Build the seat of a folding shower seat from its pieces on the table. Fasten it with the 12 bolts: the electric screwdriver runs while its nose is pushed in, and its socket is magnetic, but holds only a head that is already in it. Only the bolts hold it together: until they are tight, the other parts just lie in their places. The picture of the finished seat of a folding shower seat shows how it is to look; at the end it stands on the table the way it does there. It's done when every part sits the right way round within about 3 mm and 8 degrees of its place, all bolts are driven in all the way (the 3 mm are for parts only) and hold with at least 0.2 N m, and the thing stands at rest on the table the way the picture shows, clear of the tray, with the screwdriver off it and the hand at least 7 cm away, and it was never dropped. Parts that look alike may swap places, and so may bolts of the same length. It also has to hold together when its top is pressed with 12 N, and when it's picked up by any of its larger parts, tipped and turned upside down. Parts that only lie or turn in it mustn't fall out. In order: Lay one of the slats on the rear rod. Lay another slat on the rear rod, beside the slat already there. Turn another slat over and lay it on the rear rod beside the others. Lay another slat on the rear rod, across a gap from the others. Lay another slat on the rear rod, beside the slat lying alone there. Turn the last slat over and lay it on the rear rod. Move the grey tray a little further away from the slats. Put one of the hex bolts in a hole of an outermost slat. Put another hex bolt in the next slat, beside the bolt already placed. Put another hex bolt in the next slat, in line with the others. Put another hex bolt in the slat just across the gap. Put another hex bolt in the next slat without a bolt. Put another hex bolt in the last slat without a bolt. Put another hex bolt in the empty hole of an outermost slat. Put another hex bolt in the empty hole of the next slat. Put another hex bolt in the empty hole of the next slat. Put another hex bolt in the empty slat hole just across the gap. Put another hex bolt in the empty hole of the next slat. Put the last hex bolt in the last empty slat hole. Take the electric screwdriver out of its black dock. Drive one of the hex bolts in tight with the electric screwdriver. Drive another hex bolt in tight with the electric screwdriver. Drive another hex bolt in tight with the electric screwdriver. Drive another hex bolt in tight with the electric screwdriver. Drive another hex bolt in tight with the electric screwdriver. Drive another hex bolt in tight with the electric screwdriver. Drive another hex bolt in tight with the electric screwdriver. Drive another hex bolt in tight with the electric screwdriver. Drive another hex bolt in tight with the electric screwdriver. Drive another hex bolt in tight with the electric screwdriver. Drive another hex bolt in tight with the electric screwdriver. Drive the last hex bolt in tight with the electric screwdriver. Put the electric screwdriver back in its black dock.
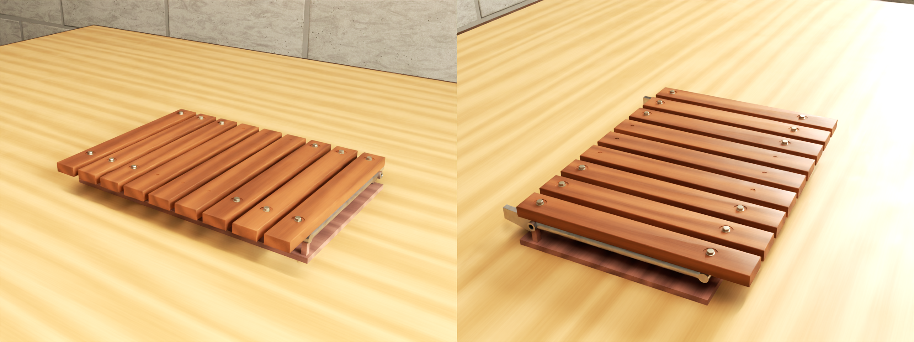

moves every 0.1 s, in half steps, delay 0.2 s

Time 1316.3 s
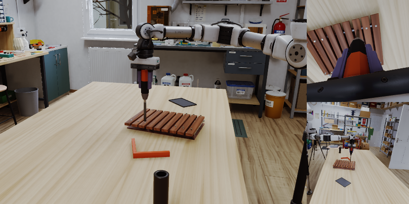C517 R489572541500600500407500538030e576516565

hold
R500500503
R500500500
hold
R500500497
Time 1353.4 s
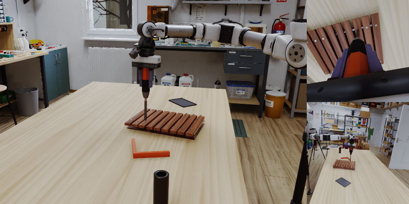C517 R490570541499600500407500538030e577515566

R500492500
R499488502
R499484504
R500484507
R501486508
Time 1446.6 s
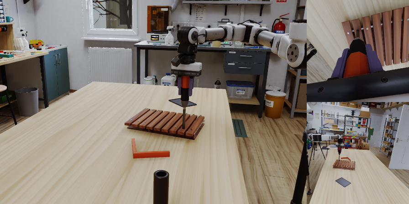C517 R530574525500600500407500537030e604515577

hold
hold
hold
hold
hold
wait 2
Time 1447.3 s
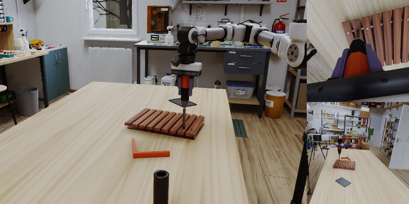C517 R530574525500600500407500537030e604515577

hold
hold
hold
hold
hold
hold
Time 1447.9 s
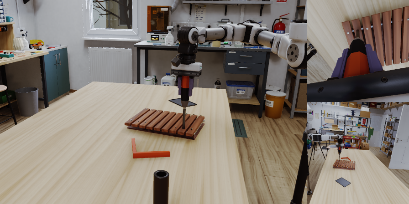C517 R530574525500600500407500537030e604515577

hold
hold
hold
hold
hold
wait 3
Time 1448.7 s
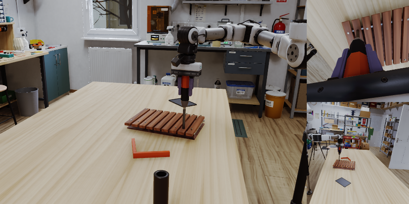C517 R530574525500600500407500537030e604515577

hold
hold
hold
hold
hold
hold
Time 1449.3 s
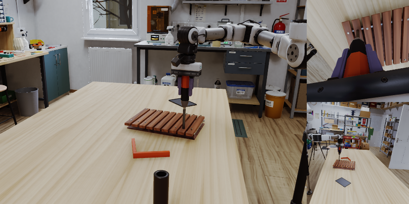C517 R530574525500600500407500537030e604515577

hold
hold
R500504497
R500502497
R500496500
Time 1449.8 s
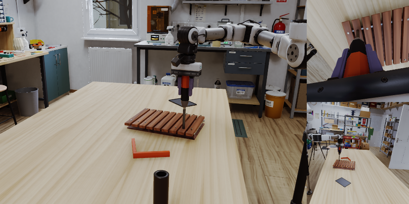C517 R530574525500600500407500537030e603515577

R502490501
R506482499
R514472495
R529470491
R539476491
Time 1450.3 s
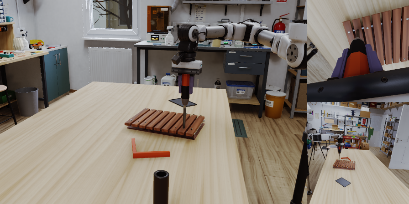C517 R532570524500600500407500537030e605513577

R536482492
R528490493
R515496496
hold
R500498500
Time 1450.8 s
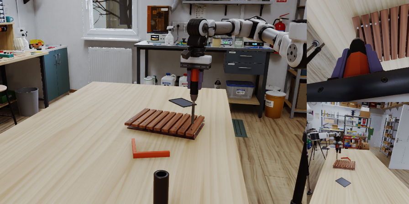C517 R539567523500600500407500537030e610511578

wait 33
R498498499
R497500498
R497502498
R495504496
R495504494
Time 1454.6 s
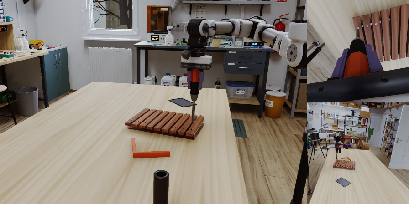C517 R538567522500600500407500537030e609511578

R495504494
R497506498
R498506499
R500506500
R500508500
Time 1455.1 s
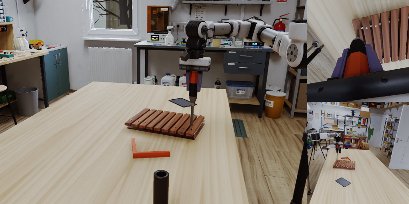C517 R537569521500600500407500537030e608512578

R502508501
R502506501
R500502503
hold
R499500502
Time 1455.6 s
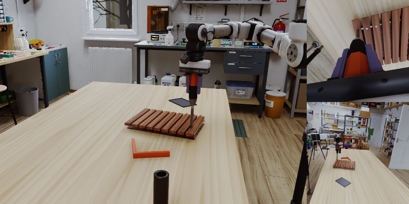C517 R537571522500600500407500537030e608513578

R497502500
R498502499
hold
R501502498
R503504500
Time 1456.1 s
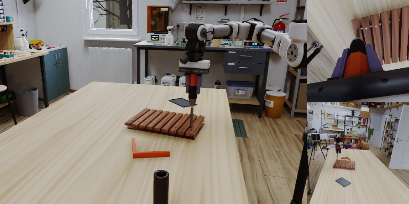C517 R537571522500600500407500537030e608513578

hold
hold
R500502500
R502502501
R500502503
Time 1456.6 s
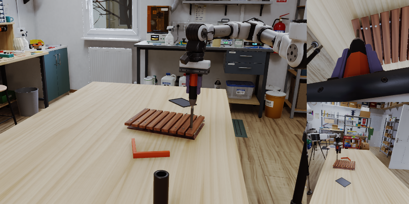C517 R537571522500600500407500537030e608513578

hold
hold
hold
R502502501
hold
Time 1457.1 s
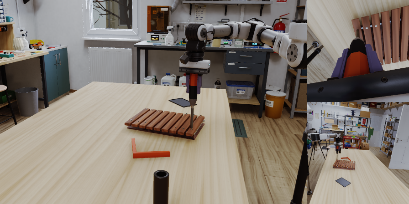C517 R537571522501600499407501537030e608513578

hold
hold
hold
hold
hold
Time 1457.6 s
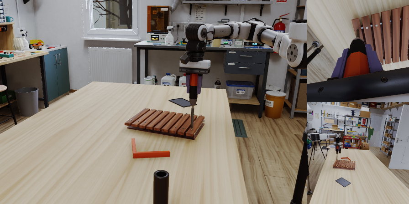C517 R537571522501600499407501537030e608513578

hold
hold
hold
hold
hold
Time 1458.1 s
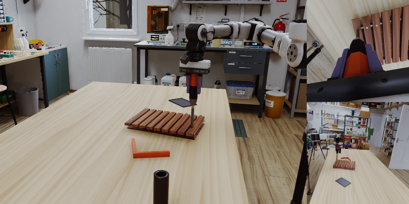C517 R537571522501600499407501537030e608513578

hold
hold
hold
hold
hold
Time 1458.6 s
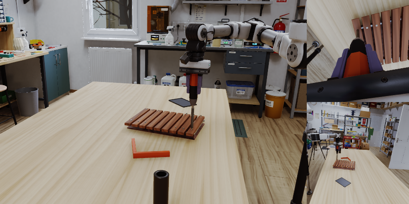C517 R537571522501600499407501537030e608513578

hold
hold
hold
hold
hold
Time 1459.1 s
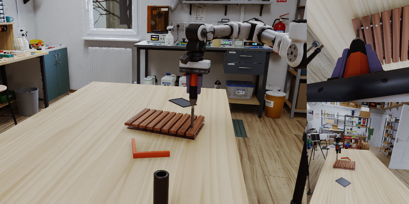C517 R537571522501600499407501537030e608513578

hold
hold
hold
hold
hold
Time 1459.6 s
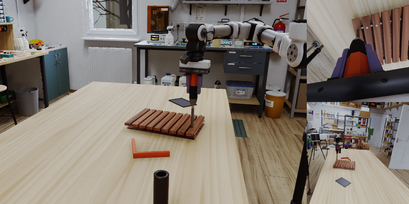C517 R537571522501600500407501537030e608513578

hold
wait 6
R497502500
R497504500
hold
R497506500
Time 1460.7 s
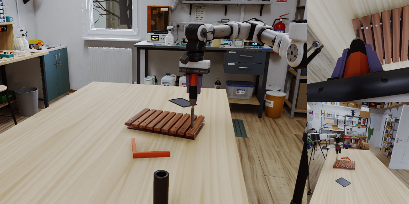C517 R537572522501600499407501537030e608513578

hold
R498506499
hold
hold
hold
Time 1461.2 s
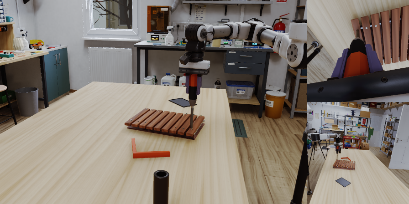C517 R537572522501600500407501537030e608513578

hold
R499500502502500501500
hold
hold
hold
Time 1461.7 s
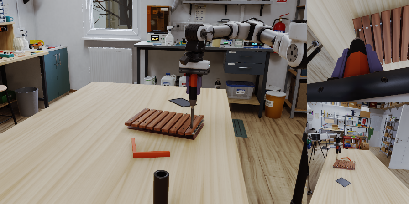C517 R537572522502600501407501537030e607513578

hold
hold
hold
hold
hold
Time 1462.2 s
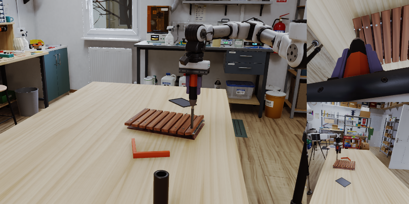C517 R537572522502600501407501537030e607513578

hold
hold
hold
hold
hold
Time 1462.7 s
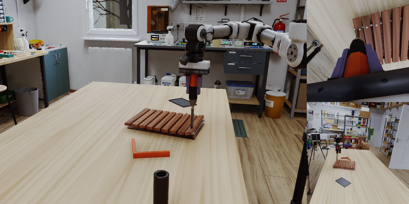C517 R537572522502600501407501537030e607513578

hold
hold
hold
R500498500
hold
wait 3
